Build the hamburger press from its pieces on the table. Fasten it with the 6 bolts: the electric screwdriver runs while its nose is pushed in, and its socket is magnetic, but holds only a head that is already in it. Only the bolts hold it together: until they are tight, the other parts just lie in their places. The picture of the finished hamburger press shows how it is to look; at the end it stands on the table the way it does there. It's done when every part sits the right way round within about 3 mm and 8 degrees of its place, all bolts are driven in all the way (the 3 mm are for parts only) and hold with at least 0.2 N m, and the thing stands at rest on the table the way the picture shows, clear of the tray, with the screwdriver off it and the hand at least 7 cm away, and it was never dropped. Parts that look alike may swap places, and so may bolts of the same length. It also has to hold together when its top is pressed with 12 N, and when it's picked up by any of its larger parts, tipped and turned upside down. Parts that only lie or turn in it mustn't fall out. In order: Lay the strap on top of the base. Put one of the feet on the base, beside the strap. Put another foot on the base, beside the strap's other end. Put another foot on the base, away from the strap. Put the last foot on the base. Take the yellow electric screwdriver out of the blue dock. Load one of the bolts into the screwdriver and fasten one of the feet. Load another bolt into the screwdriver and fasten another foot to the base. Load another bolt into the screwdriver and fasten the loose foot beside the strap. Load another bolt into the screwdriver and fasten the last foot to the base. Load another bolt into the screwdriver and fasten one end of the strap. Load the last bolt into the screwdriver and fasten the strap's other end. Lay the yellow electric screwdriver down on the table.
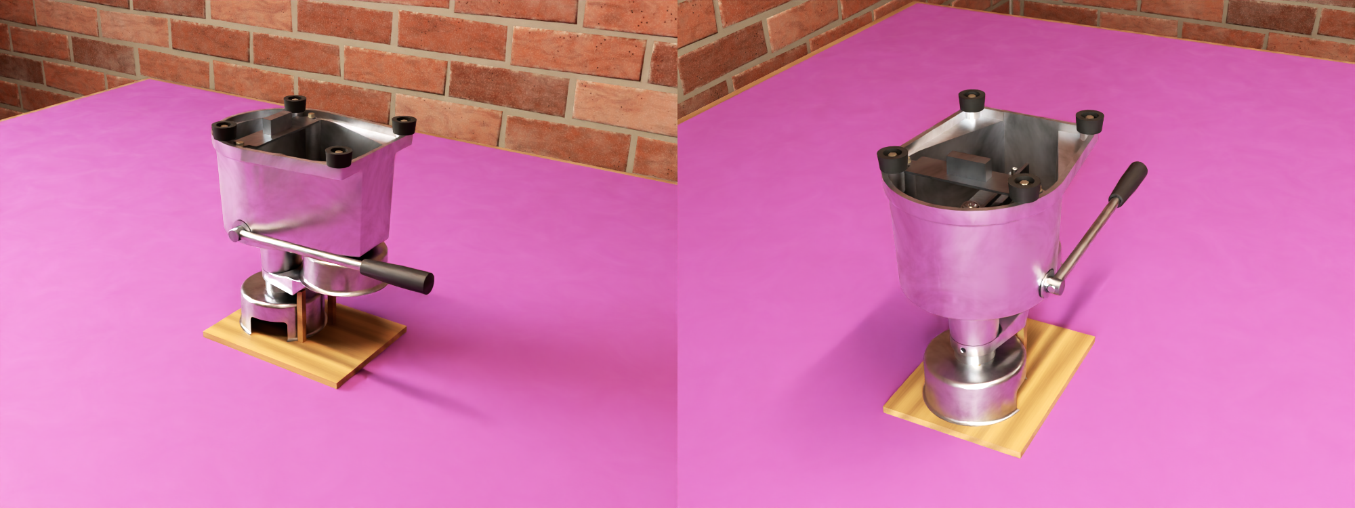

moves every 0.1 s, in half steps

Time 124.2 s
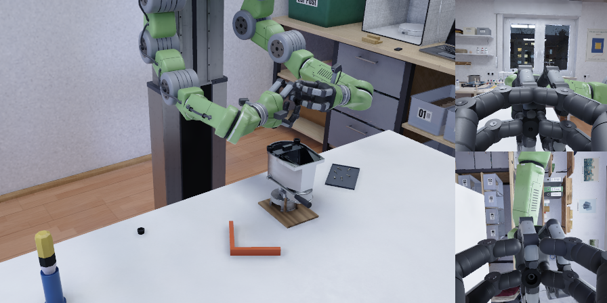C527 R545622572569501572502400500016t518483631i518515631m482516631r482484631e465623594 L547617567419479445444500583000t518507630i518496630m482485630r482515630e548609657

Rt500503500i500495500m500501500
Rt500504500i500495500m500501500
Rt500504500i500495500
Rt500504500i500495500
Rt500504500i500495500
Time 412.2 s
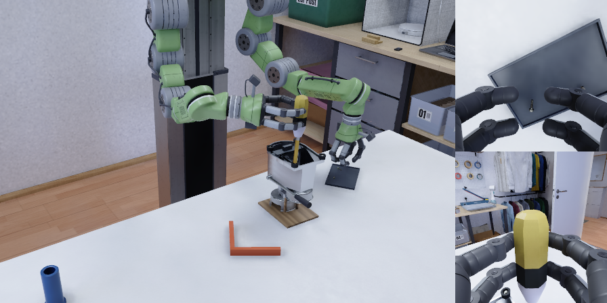C527 R544623546599507490490500401026t519479646i518521646m482521646r482479645e460645622 L602700626500600500425500434024t518520631i518480631m482480630r482520631e550640683

R497506503i501455472
Ri501455472m501454470
R497506503i501455472m501454470
R496504502i501455472
Ri501455472r501544472
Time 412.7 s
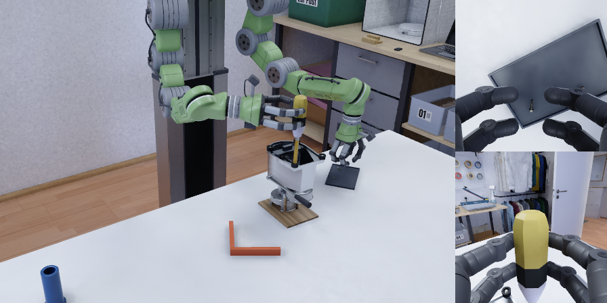C527 R544623546599507490490500401026t519479646i518521645m482521646r482479645e460645622 L602700626500600500425500434024t518520631i518480631m482480630r482520631e550640683

R497506499m501453470
R499506498m501453470
Ri501455472m501453470r501545472
R500504500i501455472r501545472
R502504499i501455472r501545472
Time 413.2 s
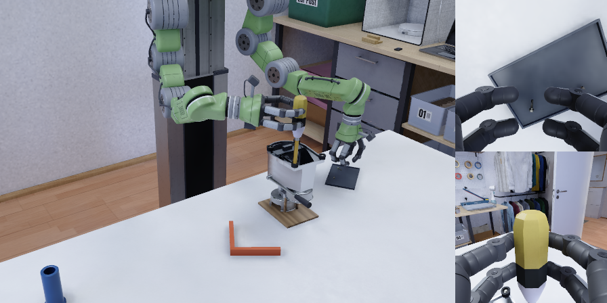C527 R544623546599506490490500401026t519479646i518521645m482521646r482479645e460645622 L602699626500600500425500434024t518520631i518480631m482480630r482520631e550640683

Ri501455472r501545472
R503504501i501455472m501454470r501545472
Ri501455472m501454470r501545472
R502504504i501455472m501454470r501545472
R499504503i501455472m501454470r501545472
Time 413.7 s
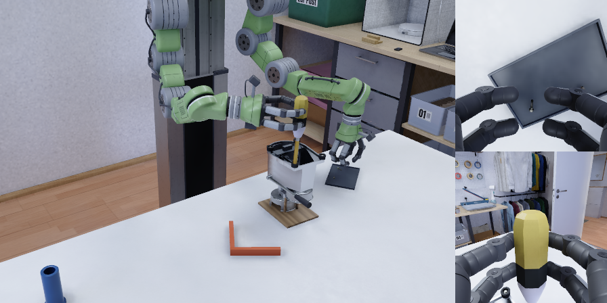C527 R544623546599507490490500401026t519479646i518521646m482521646r482479645e460645622 L602699626500600500425500434024t518520631i518480631m482480630r482520631e550640683

R497504503i501455472m501454470r501545472
Ri501455472m501453470r501545472
Ri501455472m501453470r501545472
Ri501455472m501454470r501544472
Ri501455472m501454470r501545472
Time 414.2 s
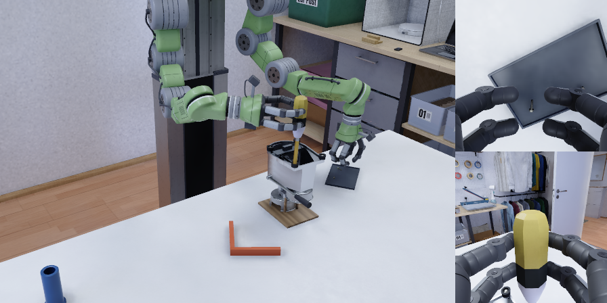C527 R544623546599507490490500401026t519479646i518521645m482521646r482479645e460645622 L602699626500600500425500434024t518520631i518480631m482480630r482520631e550640683

Ri501455472m501454470r501545472
Ri501455472m501453470r501545472
Ri501455472m501453470r501544472
Ri501455472m501453470r501545472
Ri501455472m501454470r501545472
Ri501455472m501454470r501545472
R498504501i501455472m501453470r501545472
R498508501i501455472m501453470r501544472
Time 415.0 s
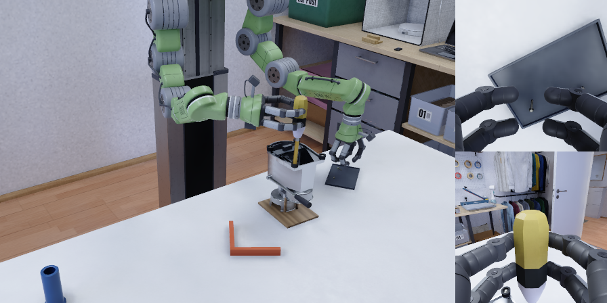C527 R544623546599507490490500401026t519479646i518521645m482521646r482479645e460645622 L602699626500600500425500434024t518520631i518480631m482480630r482520631e550640683

Ri501455472m501453470r501545472
Ri501455472m501454470r501545472
R501506502i501455472m501454470r501545473
Ri501455472m501453470r501545473
R498508501i501455472m501453470r501545473
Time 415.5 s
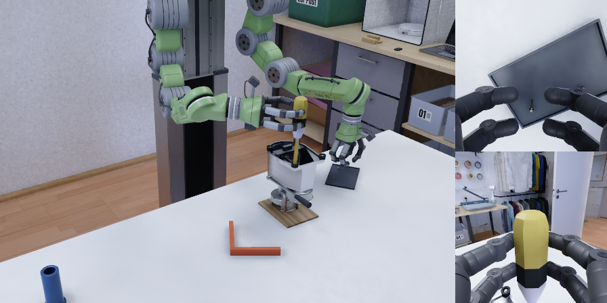C527 R544624546599507490490500401026t519479646i518521645m482521646r482479645e460645622 L602699626500600500425500434024t518520631i518480631m482480630r482520631e550640683

Ri501455472m501453470r501545473
Ri501455472m501454470r501545472
R501506502i501455472m501454470r501545472
Ri501455472m501454470r501545472
Ri501455472m501453470r501544473
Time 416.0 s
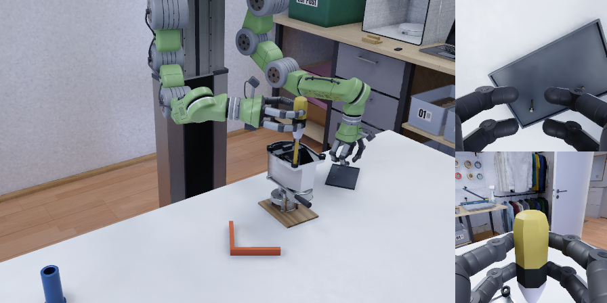C527 R544624546599506490490500401026t519479646i518521645m482521646r482479645e460645622 L602699626500600500425500434024t518520631i518480631m482480630r482520631e550640683

Ri501455472m501453470r501544473
Ri501455472m501453470r501545473
Ri501455472m501454470r501545473
Ri501455472m501454470r501545473
Ri501455472m501454470r501545473
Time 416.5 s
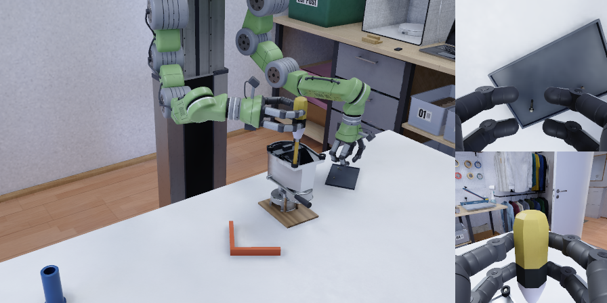C527 R544624546599507490490500401026t519479645i518521646m482521646r482479645e460645622 L602699626500600500425500434024t518520631i518480631m482480630r482520631e550640683

R498506501i501455472m501454470r501544473
Ri501454470m501453469r501544473
Ri501454471m501453469r501544473
R501506502i501454471m501453469r501544473
Ri501454471m501453469r501544473
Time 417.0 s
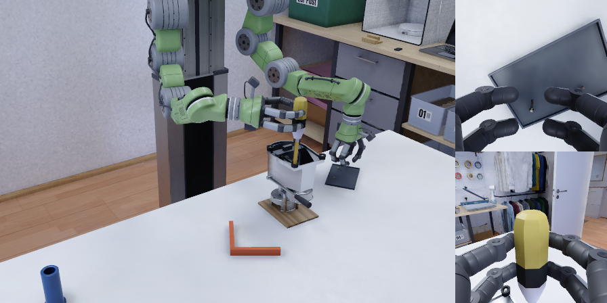C527 R544624546599506490490500401026t519479645i518522646m482521646r482479645e460645622 L602699626500600500425500434024t518520631i518480631m482480630r482520631e550640683

Ri501454471m501453469r501544473
Ri501454471m501453469r501544473
Ri501454471m501453469r501544473
Ri501454471m501453469r501544473
Ri501454471m501453469r501544473
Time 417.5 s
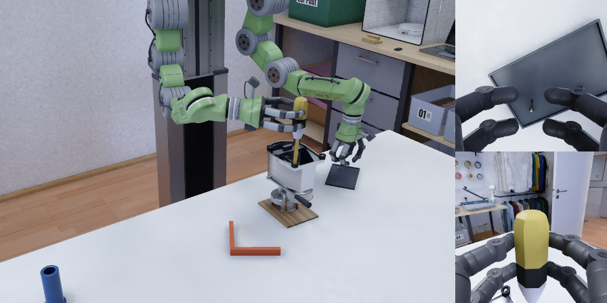C527 R544624546599506490490500401026t519479645i518522646m482521646r482479645e460645622 L602699626500600500425500434024t518520631i518480631m482480630r482520631e550640683

Ri501454471m501453469r501544473
Ri501454471m501453469r501544473
R498500501i501454471m501453469r501544473
R498496501i501454471m501453469r501544473
R501494502i501454471m501453469r501544473
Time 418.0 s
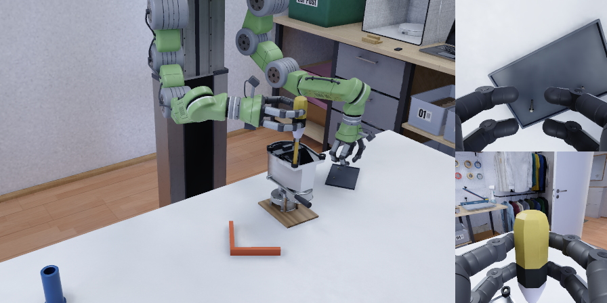C527 R544623546599507490490500401026t519479645i518522646m482521646r482479645e460645622 L602700626500600500425500434024t518520631i518480631m482480630r482520631e550640683

R501492502i501454471m501453469r501544473
R499488503i501454471m501453469r501544473
R499484503i501454471m501453469r501544473
R499480503i501454471m501453469r501544473
R497484503i501454471m501453469r501544473
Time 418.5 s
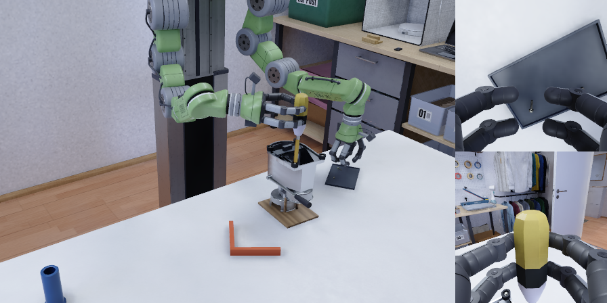C527 R544621546599507490490500401026t518479645i518522646m482521646r482479645e460644622 L602699626500600500425500434024t518520631i518480631m482480630r482520631e550640683

R497486503i501454471m501453469r501544473
R498486501i501454471m501453469r501544473
R498486501i501454471m501453469r501544473
R499486503i501454471m501453469r501544473
R499488503i501454471m501453469r501544473
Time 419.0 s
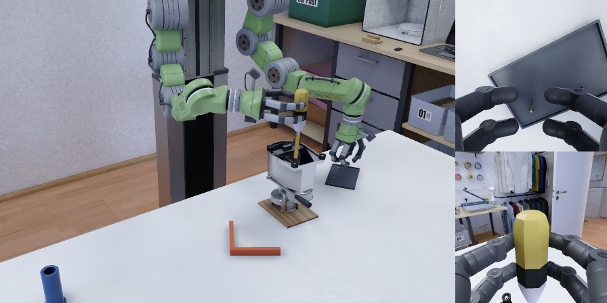C527 R544618546599507490490500401026t518479645i518522646m482521646r482479645e461644621 L602700626500600500425500434024t518520631i518480631m482480630r482520631e550640683

R499486503i501454471m501453469r501544473
R499486503i501454471m501453469r501544473
R499488503i501454471m501453469r501544474
Ri501454471m501453469r501544474
Ri501454471m501453469r501544474
Ri501454471m501453469r501544473
Ri501454471m501453469r501544473
Ri501454471m501453469r501544473
Ri501454471m501453469r501544473
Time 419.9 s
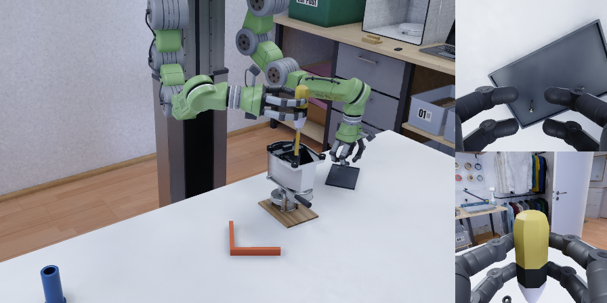C527 R544616546599507490490500401026t518479645i518521646m482521646r482479645e461643620 L602700626500600500425500434024t518520631i518480631m482480630r482520631e550640683

Ri501454471m501453469r501544473
Ri501454471m501453469r501544473
Ri501454471m501453469r501544473
Ri501454471m501453469r501544473
Ri501454471m501453469r501544473
Ri501454471m501453469r501544473
Ri501454471m501453469r501544473
Ri501454471m501453469r501544474
Ri501454471m501453469r501544474
Ri501454471m501453469r501544474
Ri501454471m501453469r501544474
Ri501454471m501453469r501544474
Ri501454471m501453469r501544474
Ri501454471m501453469r501544474
Ri501454471m501453469r501544474
Ri501454471m501453469r501544474
Ri501454471m501453469r501544474
Ri501454471m501453469r501544474
Ri501454471m501453469r501544474
Ri501454471m501453469r501544474
Ri501454471m501453469r501544474
Ri501454471m501453469r501544474
Ri501454471m501453469r501544474
Ri501454471m501453469r501544474
Ri501454471m501453469r501544474
Ri501454471m501453469r501544474
Ri501454471m501453469r501544474
Ri501454471m501453469r501544474
Ri501454471m501453469r501544474
Ri501454471m501453469r501544474
Ri501454471m501453469r501544474
Ri501454471m501453469r501544474
Ri501454471m501453469r501544474
Ri501454471m501453469r501544474
Rt499531485i501454471m501453469r501544474
Ri501454471m501453469r501544474
Ri501454471m501453469r501544474
Rt500532484i501455471m501453469r501544474
Ri501455471m501453469r501544474
Ri501455471m501453469r501544474
Ri501455471m501453469r501544474
Ri501455471m501453469r501544474
Ri501455471m501453469r501544474
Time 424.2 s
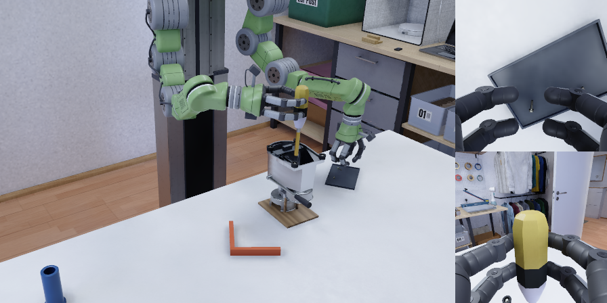C527 R544616546599507490490500401026t518479646i518521645m482521646r482479645e461643620 L602700626500600500425500434024t518520631i518480631m482480630r482520631e550640683

Ri501455471m501453469r501544474
Ri501455471m501453469r501544474
Ri501455471m501453469r501544474
Ri501455471m501453469r501544474
Ri501455471m501453469r501544474
Ri501455471m501453469r501544474
Ri501455471m501453469r501544474
Ri501455471m501453469r501544474
Ri501455471m501453469r501544474
Ri501455471m501453469r501544474 Lt500496500i500502500m500502500r500498500
Ri501455471m501453469r501544474 Lt500494500i500505500m500505500r500495500
Ri501455471m501453469r501544474 Li500505500
Ri501455471m501453469r501544474 Lt500496500i500505500m500505500r500495500
Ri501455471m501453469r501544474 Lt500501499i500502499m500501499r500498499
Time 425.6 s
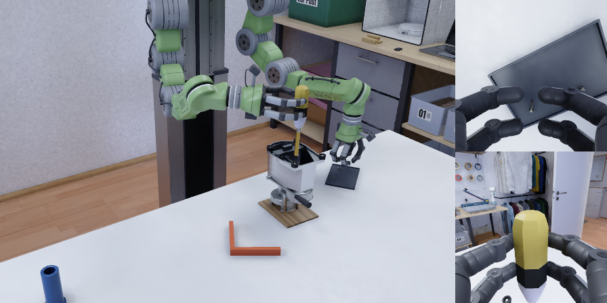C527 R544616546599507490490500401026t518479646i518521645m482521646r482479645e461643620 L602700626500600500425500434012t518513631i518485631m482485630r482515631e550640683

Ri501455471m501453469r501544474 Lt500498498i500505498m500504498r500495498
Ri501455471m501453469r501544474 Lt500496497i500508496m500508496r500492496
Ri501455471m501453469r501544474 Lt500494497i500510495m500510496r500490495
Ri501455471m501453469r501544474 Lt500495498i500508496
Ri501455471m501453469r501544474 L498508501500504500500t500503502i500495503m500496503r500505503
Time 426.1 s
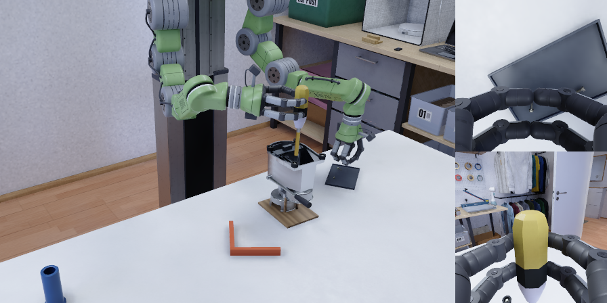C527 R544616546599507490490500401026t518479646i518521645m482521646r482479645e461643620 L602700626500600500425500434000t518509628i518495626m482493627r482506626e550640683

Ri501455471r501544474 L497520499500510500500t500504503m500494504
Rr501544474 L496532500500514500500r500506504
L495536498499516498500
L496530500499512498500
L498520501
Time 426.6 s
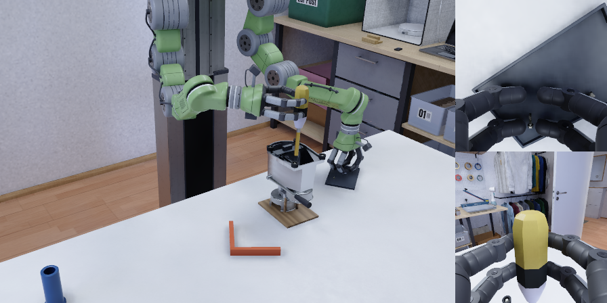C527 R544616546599507490490500401026t518479646i518521645m482521646r482479645e461643620 L601708626501600500418500443010t518513630i518487630m482487630r482513631e550642683

R497496503 L499512503500502500500
L499510503
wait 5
Lt500499500i500501500m500501500r500499500
hold
Lt500497499i500504498m500504498r500496498
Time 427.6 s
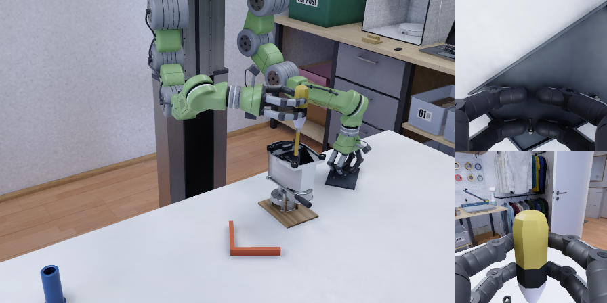C527 R544616546599507490490500401026t518479646i518521645m482521646r482479645e461643620 L601709626500600500418500443008t518512630i518488630m482488630r482512630e550643683

Rt501532484
hold
Lt500498500m500502500
Rt500532484 Li500501500m500502500r500499500
Li500501500r500499500
Lt500499500i500502500r500498500
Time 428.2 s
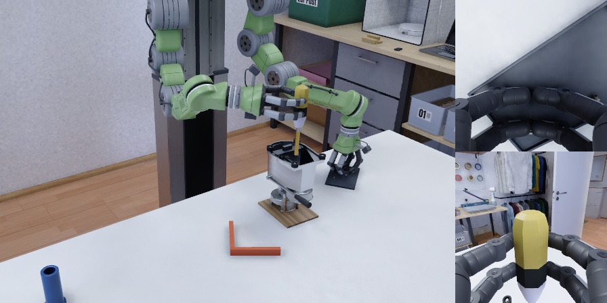C527 R544616546599507490490500401026t519479646i518521645m482521646r482479646e461643620 L601709626500600500418500443001t518508629i518492628m482492629r482508629e550643683

Lt500499500i500502500m500501500r500498500
Lt500499500m500501500r500498500
Lt500499500i500502500m500502500r500498500
Lt500498500
hold
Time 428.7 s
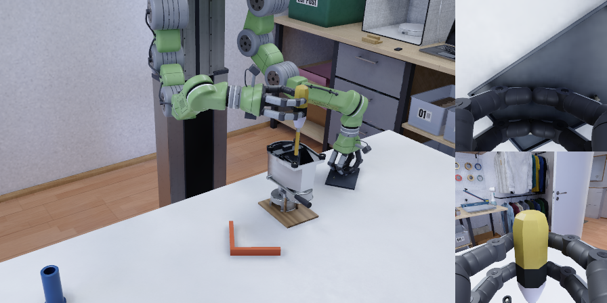C527 R544616546599507490490500401026t519479646i518521645m482521646r482479646e461643620 L601709626500600500418500443000t518507629i518493629m482493629r482507629e550643683

L498500501m500503499r500498499
Li500502499r500497499
L499502503498500501500
hold
L499496503
hold
